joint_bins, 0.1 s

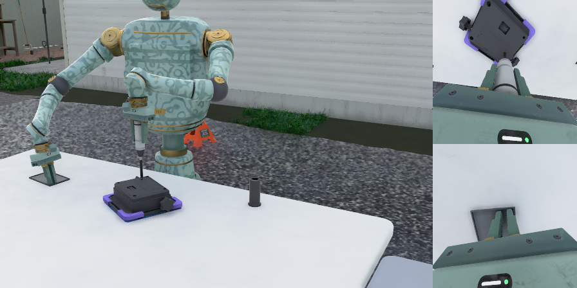R joints 40 46 -60 70 92 -71 -41, 461 -338 18, 5 22 -98, 97 -24 0, 11. L joints 66 18 -65 86 106 -127 89, 491 77 234, 2 -1 -100, -26 -96 0, 34. Torso joints 407. Base. Camera 2069 875 742, -91 -29 -29, -30 95 -1

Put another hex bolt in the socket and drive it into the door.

128 128 128 129 128 128 128 25 128 128 128 128 128 128 128 0 128 128 128 128
